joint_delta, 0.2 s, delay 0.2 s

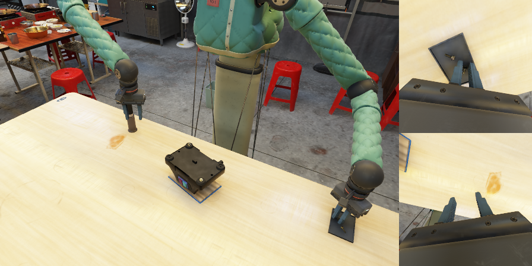R joints 90 44 -120 119 -106 64 49, 614 -163 182, 0 0 -100, 50 -87 0, 46. L joints -12 48 9 93 -128 82 -39, 552 697 19, 9 -6 -99, -56 -83 0, 15. Torso joints 850. Camera 1282 542 797, -70 -40 -60, -50 86 2

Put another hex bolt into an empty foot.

R500500500500500500500501 L502500497498500501500485
